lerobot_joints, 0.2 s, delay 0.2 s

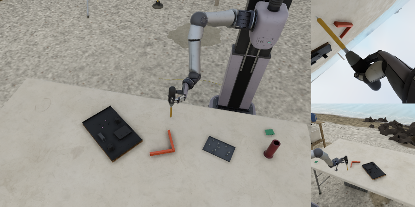R joints 120 53 3 98 -23 65 -111, 552 -468 180, 50 -87 -4, 87 50 -4, 25, tips 12 20 104, 15 57 105, 3 57 105, -11 58 102. Torso joints 783. Base. Camera 1401 -355 1125, -64 -15 -76, -21 98 -1
{"j1.pos": 120.3, "j2.pos": 53.5, "j3.pos": 3.2, "j4.pos": 98.2, "j5.pos": -23.5, "j6.pos": 65.3, "j7.pos": -111.0, "grip.pos": 30, "thumb_x.pos": 12.2, "thumb_y.pos": 20.3, "thumb_z.pos": 103.8, "index_x.pos": 15.0, "index_y.pos": 57.5, "index_z.pos": 105.1, "middle_x.pos": 2.8, "middle_y.pos": 57.4, "middle_z.pos": 104.6, "ring_x.pos": -10.7, "ring_y.pos": 57.6, "ring_z.pos": 102.0, "t1.pos": 782.6, "forward.pos": 0.0, "left.pos": 0.0, "turn_left.pos": 0.0}

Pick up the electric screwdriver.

{"j1.pos": 115.3, "j2.pos": 53.2, "j3.pos": 3.4, "j4.pos": 95.2, "j5.pos": -30.7, "j6.pos": 69.8, "j7.pos": -108.7, "grip.pos": 12, "thumb_x.pos": 12.7, "thumb_y.pos": 55.2, "thumb_z.pos": 88.9, "index_x.pos": 16.7, "index_y.pos": 34.5, "index_z.pos": 96.7, "middle_x.pos": 4.1, "middle_y.pos": 46.8, "middle_z.pos": 100.7, "ring_x.pos": -10.4, "ring_y.pos": 52.3, "ring_z.pos": 100.9, "t1.pos": 782.7, "forward.pos": -0.1, "left.pos": -0.1, "turn_left.pos": 0.0}
